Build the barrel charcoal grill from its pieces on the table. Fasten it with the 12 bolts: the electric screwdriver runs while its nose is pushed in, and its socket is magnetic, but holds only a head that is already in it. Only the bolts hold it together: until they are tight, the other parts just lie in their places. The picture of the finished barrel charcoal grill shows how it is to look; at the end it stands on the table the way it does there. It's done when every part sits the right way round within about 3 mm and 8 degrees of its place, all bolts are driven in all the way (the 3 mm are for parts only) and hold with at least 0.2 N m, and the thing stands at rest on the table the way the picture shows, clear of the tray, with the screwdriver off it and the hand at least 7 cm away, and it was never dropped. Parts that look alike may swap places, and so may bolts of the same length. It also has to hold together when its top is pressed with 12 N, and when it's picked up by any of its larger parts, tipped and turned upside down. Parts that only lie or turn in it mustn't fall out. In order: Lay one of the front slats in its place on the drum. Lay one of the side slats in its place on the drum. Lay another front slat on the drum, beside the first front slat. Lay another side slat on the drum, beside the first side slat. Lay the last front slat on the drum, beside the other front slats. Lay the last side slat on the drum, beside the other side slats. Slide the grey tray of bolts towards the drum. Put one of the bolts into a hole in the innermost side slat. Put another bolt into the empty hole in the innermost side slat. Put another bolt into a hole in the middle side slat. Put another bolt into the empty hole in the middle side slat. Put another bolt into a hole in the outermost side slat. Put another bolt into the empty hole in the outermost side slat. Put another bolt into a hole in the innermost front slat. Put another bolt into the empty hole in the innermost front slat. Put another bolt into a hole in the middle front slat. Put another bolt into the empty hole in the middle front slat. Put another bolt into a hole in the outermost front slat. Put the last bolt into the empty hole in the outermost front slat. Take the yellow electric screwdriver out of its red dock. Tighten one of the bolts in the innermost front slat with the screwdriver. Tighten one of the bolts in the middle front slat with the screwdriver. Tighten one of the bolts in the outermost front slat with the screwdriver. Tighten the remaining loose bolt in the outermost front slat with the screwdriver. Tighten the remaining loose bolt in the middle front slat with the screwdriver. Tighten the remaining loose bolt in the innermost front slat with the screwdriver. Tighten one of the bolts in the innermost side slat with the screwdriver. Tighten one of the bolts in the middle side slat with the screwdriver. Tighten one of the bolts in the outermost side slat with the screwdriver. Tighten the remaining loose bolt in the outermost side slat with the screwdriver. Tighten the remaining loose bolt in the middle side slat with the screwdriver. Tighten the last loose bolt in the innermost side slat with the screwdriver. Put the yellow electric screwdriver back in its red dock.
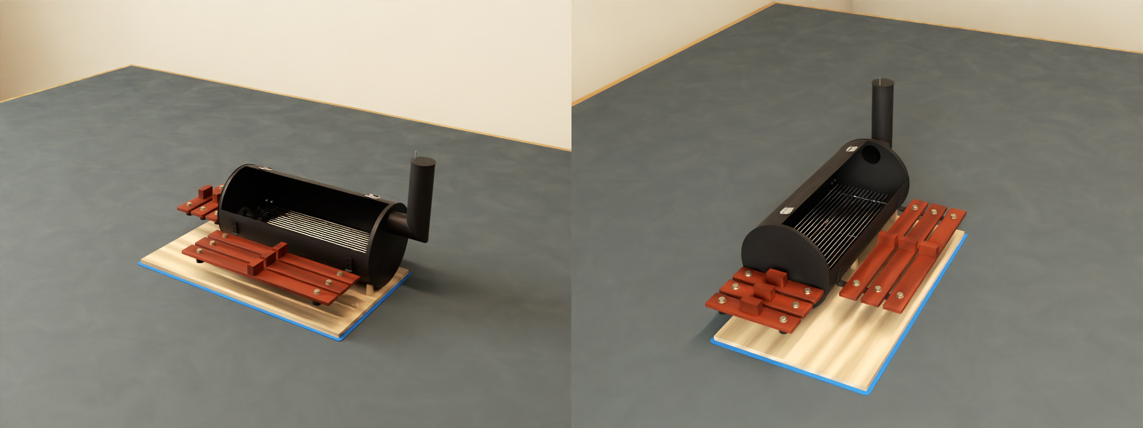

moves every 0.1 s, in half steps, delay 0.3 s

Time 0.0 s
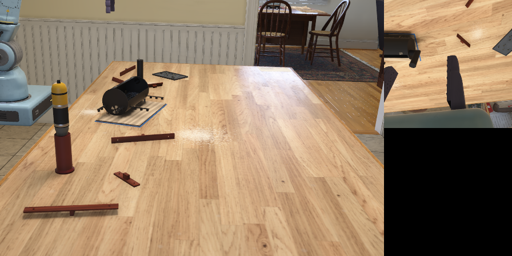C520 R421545710500600500505500600072e345486681

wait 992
R498502506500496500500
R496508512500492500500
R495524522500486500500
R491544528500480500500
R489568536500476500500
R491582540500474500468
R495588540500472500500
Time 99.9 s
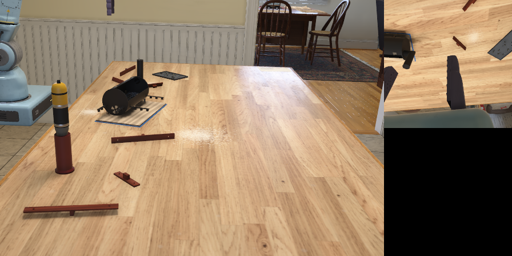C520 R420551714500600500495500600072e346487682

R497590538500470500500
R495592536500470500500
R493596538500470500500
R493594534500472498500
R493592530500472498500
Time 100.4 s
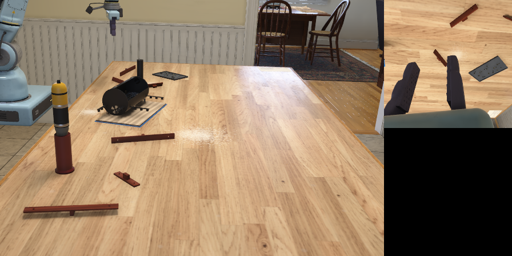C520 R419572724500600500471500596041e353489685

R495594528502472500500
R497596526502472500500
R497586522500474500500
R497574518500478498500
R498554512500484498500
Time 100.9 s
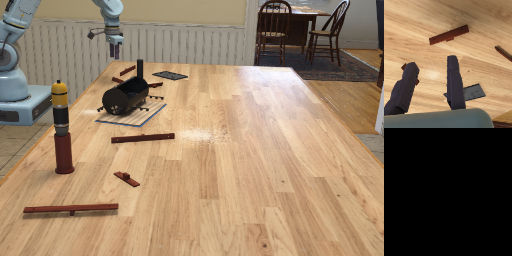C520 R417599733500600500446499584040e368495691

R498532506500492500500
R500516502500496500500
hold
hold
hold
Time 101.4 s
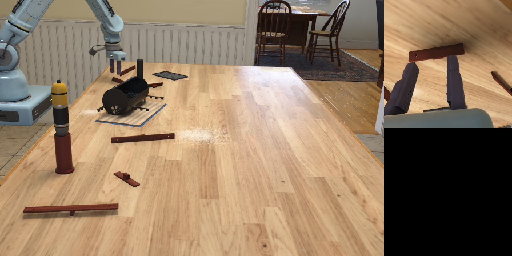C520 R416614736500600500433500574040e378503696

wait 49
R502502502500500500496
R516508511500504500500
R529516521500506500500
R527528519500506500500
R518532513500504500500
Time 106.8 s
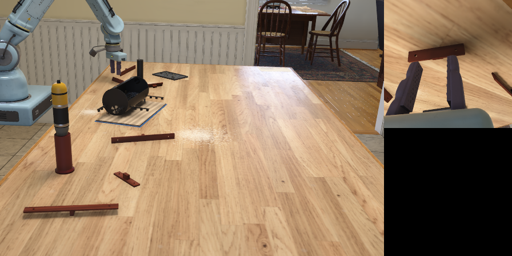C520 R417615737500600500433500574037e379503697

R508524506500502500500
R496514494
R488504488
R486500488
R486498490
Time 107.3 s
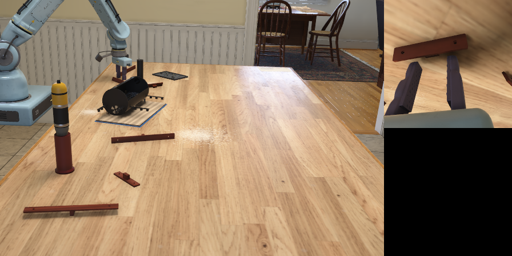C520 R422621740500600500436500577036e385509701

R484496489
R486484488
R486472488
R481468485
R479474485
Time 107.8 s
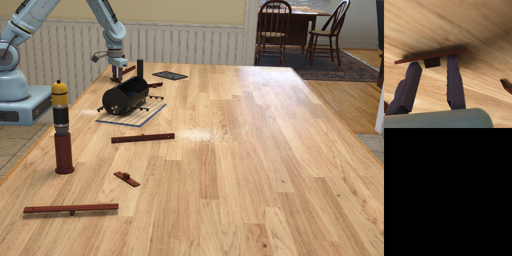C520 R418621737500600500436500577036e383507700

R488484490
hold
hold
hold
hold
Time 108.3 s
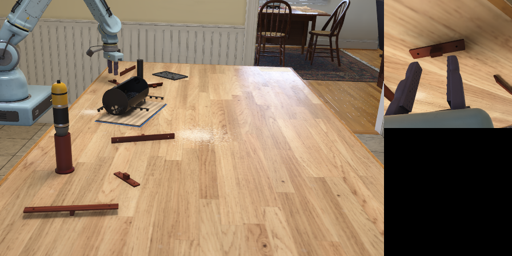C520 R414614734500600500436500577036e377502696

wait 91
R500502500
R504514498
R510532498
R514544498
R512538498
R508522498
hold
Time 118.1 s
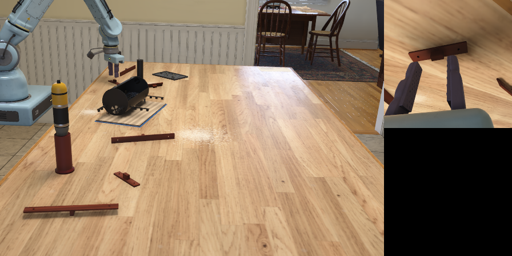C520 R416619734500600500436500577036e381505697

R500500500
hold
hold
hold
hold
hold
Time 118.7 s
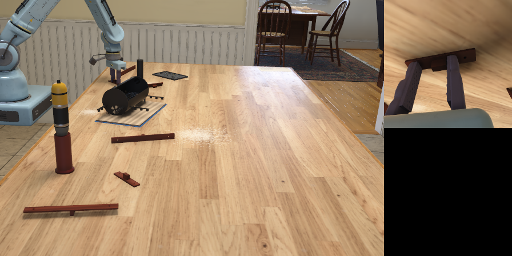C520 R417623733500600500436500577036e383507698

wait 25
R500500500500500500480
hold
hold
hold
R500500500500500500497
hold
hold
hold
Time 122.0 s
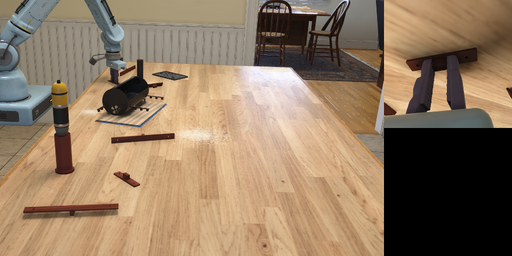C520 R417623733500600500436500577017e383507698

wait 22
R500496500
R500488500
R502480500
R500476496500498500500
R498468490500496500500
R495452478500494500500
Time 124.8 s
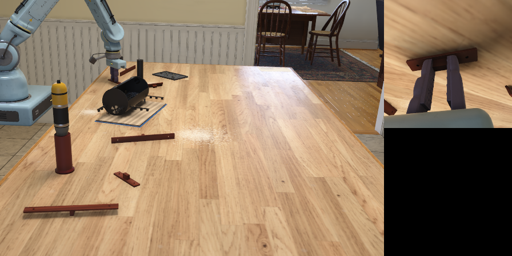C520 R417622733500600500436500577017e382506698

R491438466500492500500
R486430450500490500500
R484430437500488500500
R485434422500490500500
R487442414500490502500
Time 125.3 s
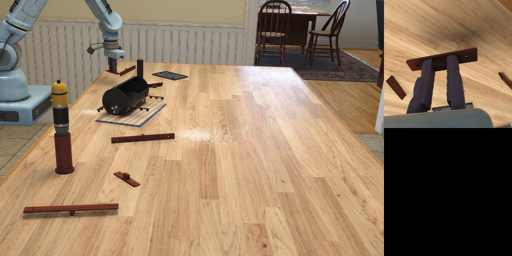C520 R416609727500600500432500574017e375500691

R489452410500488502500
R493460406500488500500
R495468404500490500500
R497476406498490502500
R499480404498490500500
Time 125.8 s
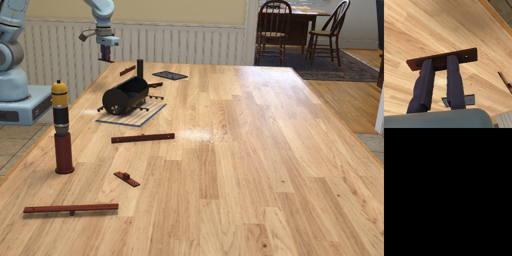C520 R412593705500600500425500566017e357490679

R501480400500488500500
R505482400500488500500
R509486400500490500500
R511492402500490500500
R513496404498488500500
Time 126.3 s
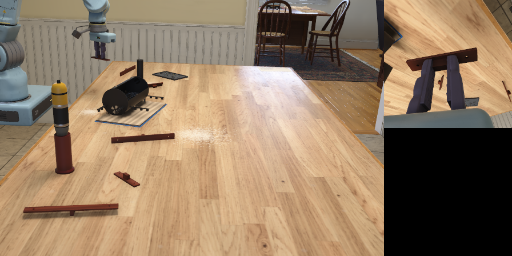C520 R411586678500600500418500558017e347487672

R517498399498488500500
R519500401500490500500
R521504399500490500500
R523510401500488500500
R527514405500490500500
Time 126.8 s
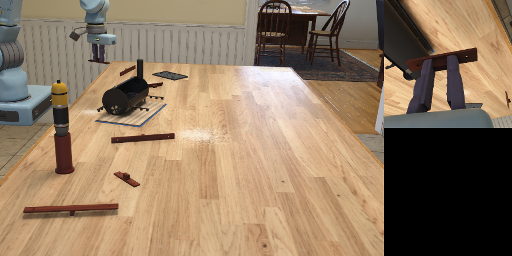C520 R416584648500600500412500548017e349488663

R533522407500490500500
R535530413498490500500
R533540421498490500500e540538437
R534550429500488498500
R532560439500490498500
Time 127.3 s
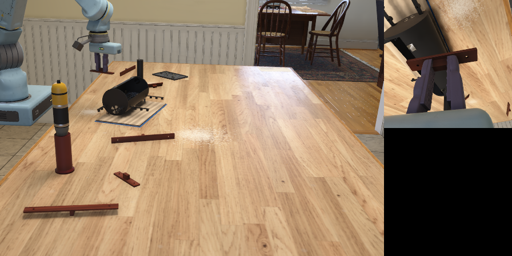C520 R423589624500600500408500540017e357493651

R526564453500490500500
R519556469500492500500
R511542484
R504526494498498498500
hold
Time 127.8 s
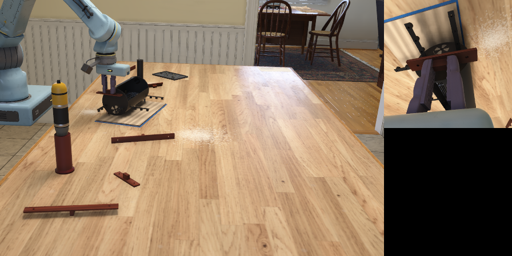C520 R431603607500600501405499530017e368505635

hold
hold
hold
hold
hold
hold
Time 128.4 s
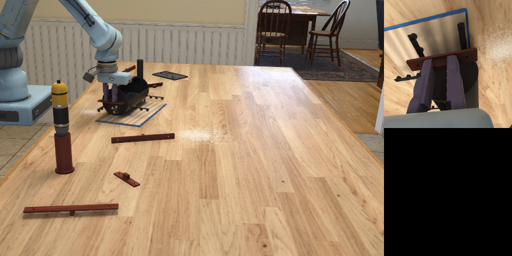C520 R432608606500600500404500529017e371508632

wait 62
R502502502
R504512510
R507524522
R507526524
R502516514
hold
hold
hold
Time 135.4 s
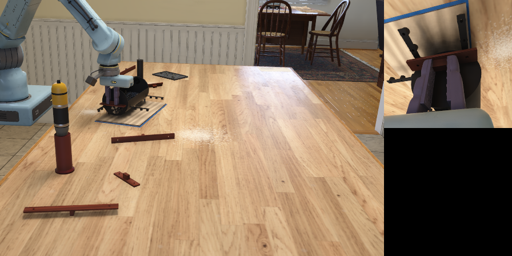C520 R433612610500600500404500529017e374510633

hold
hold
hold
R502500500498500500513
hold
R500500500500500500500
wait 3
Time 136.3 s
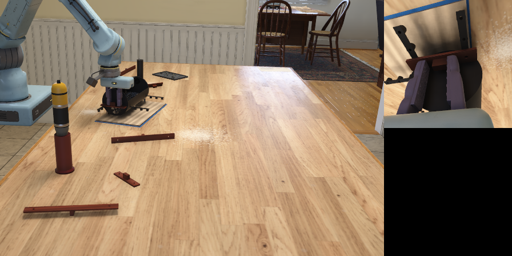C520 R433613610500600499404501529031e374510634

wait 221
R496492502
R492478502
R494472502
R498474502500498500500
R502462502500496500500
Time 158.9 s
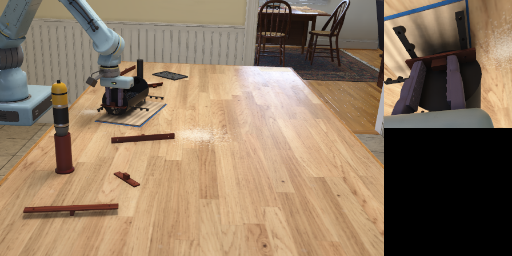C520 R433612610500600499404500529030e374509634

R504442502500494500500
R504424506500492500500
R506410506500490500500
R506404514500490500500
R507408522502490500500
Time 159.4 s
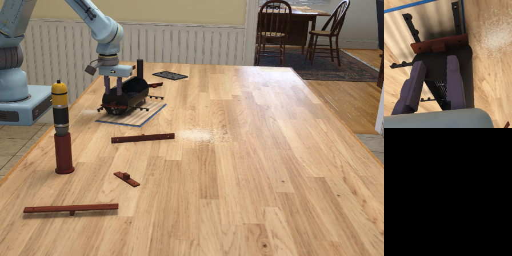C520 R432602611501600499404501527030e369505637

R513418534500490502500
R521432543500490502500
R530458559500490500500
R532482569500490500500
R535510575500490500500
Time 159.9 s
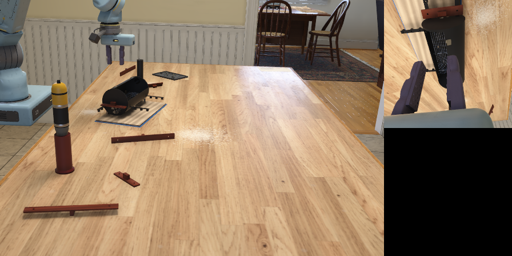C520 R435575617500600499401501516030e363498645

R537534577502490500500
R537548575502490500500
R536556571500490500500
R532554561500492500500
R526548551500492500500
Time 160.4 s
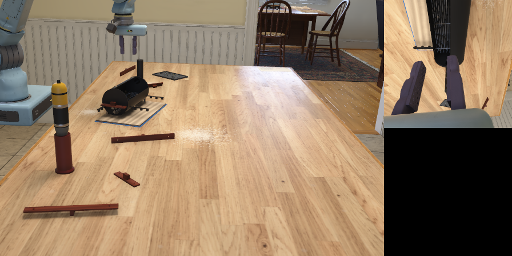C520 R443575634501600500400501508030e367498650

R517538537500494500500
R511526524
R504512512500498500500
R502504504
hold
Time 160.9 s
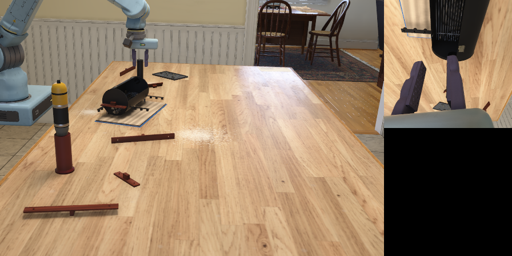C520 R451588650500600500400500500030e377503653

hold
R500500500
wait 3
B500497500
B500491500
B500482500
B501474500
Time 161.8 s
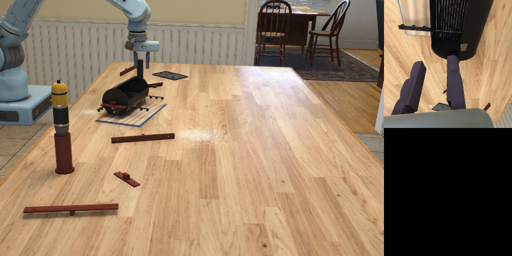C520 R452590652500600500400500499030e378504653

B501467499
B500460499
B501454500
B501449500
B500444499
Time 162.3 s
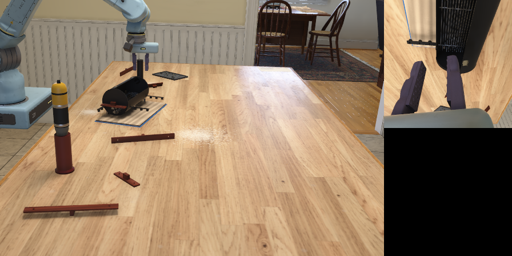C520 R451590639500600500400500499030e377504637

B501440499
B502436499
B501435499
B501433499
B502432500
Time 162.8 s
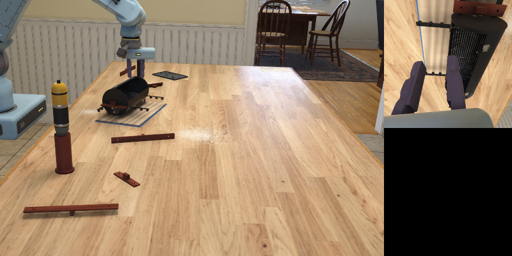C520 R450590611500600500400500499030e376504613

B501433500
B501433499
B502436499
B502440499
B501444499
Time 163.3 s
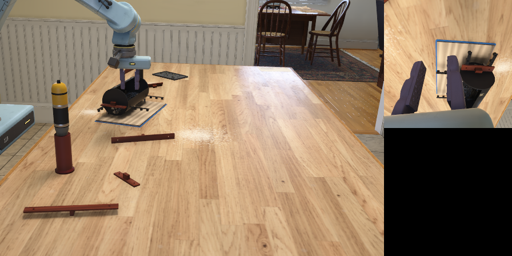C520 R449590574500600500400500499030e375504576

B501448499
B501453500
B501459500
B501467500
B501474500
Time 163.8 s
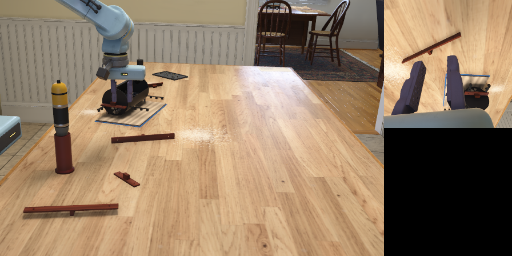C520 R448590538500600500400500500030e374504538

B500481500
B500489500
hold
hold
hold
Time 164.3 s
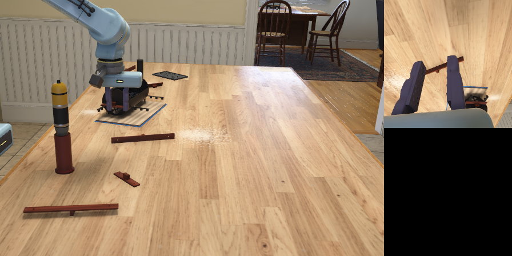C520 R447590524500600500400500500030e373504526

hold
hold
hold
hold
hold
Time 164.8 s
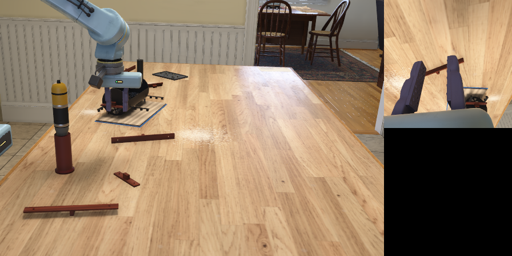C520 R447590523500600500400500500030e373504525

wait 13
R504504508500498500500
R509510520500496500500
R515520539500492500500
R522528555500488500500
R530536571500486500500
R535544583500484500500
R535550585500484500500
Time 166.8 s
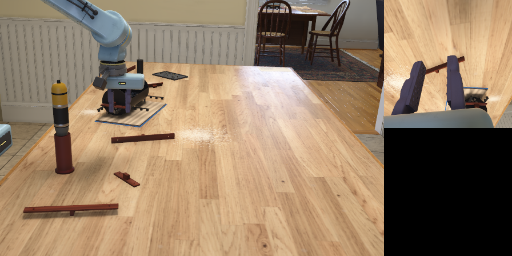C520 R449593529500600500400500495030e378506527

R533554583500484500500
R528556569500484500500
R524552553500488498500
R515544534502492498500
R507530518502494500500
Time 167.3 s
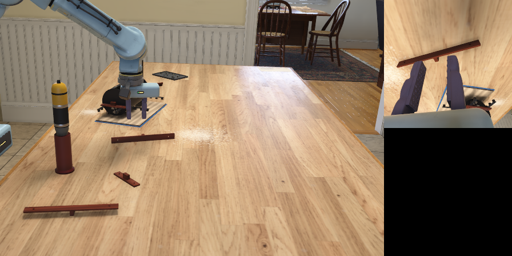C520 R458605549499600500402499482030e388514534

R502514508500496500500
hold
hold
hold
hold
